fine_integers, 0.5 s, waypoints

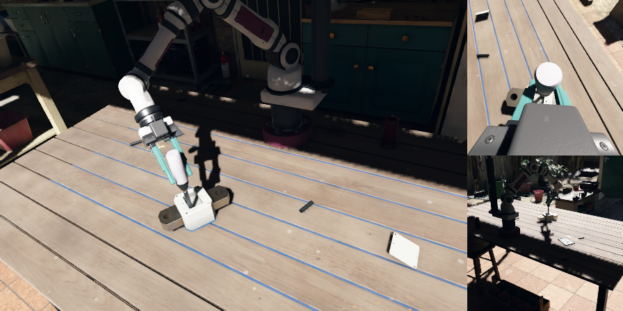R 472 -45 164, 26 60 -76, 90 -43 -2, 33. Camera 872 454 650, -63 -51 -59, -54 83 -14
47154,-4535,16449,-22250,-14020,-8087,3271

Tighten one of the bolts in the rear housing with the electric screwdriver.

47147,-4466,15503,-22349,-14144,-8029,0
